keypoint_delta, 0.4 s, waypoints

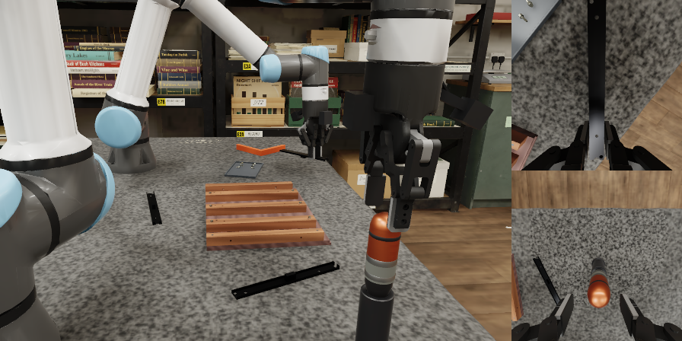R 147 163 415, -1 100 1, 10 1 -100, 62. L 182 298 1162, 5 100 -8, 81 1 59, 19. Camera 379, 0 30 95, 100 -1 0

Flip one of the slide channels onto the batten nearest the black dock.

R525474533454458565464511575 L469467460523476409564466423
